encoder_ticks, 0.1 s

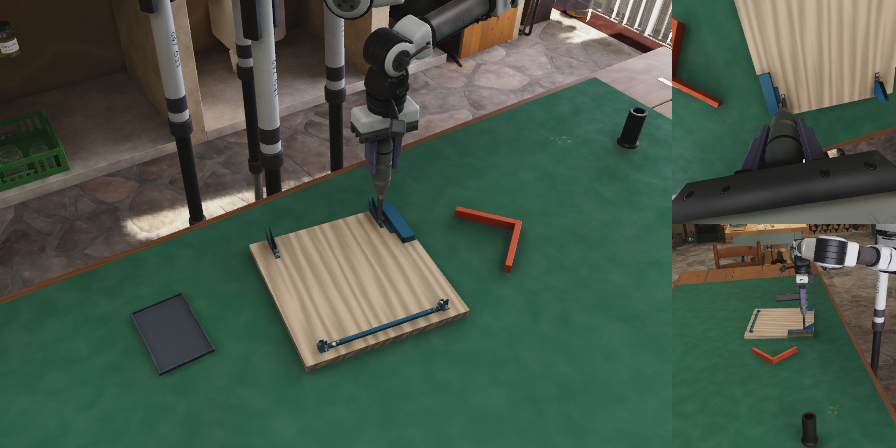R joints -12 106 91 132 78 78 -79, 448 -289 160, 0 0 -100, -64 -77 0, 35. Torso joints 626. Base. Camera 825 -1199 896, -34 66 -67, 89 46 0
1908,3259,3082,3548,2939,2939,1152,35,626,0,0,2048

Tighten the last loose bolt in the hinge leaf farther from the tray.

1910,3259,3082,3548,2939,2939,1150,0,626,0,0,2048
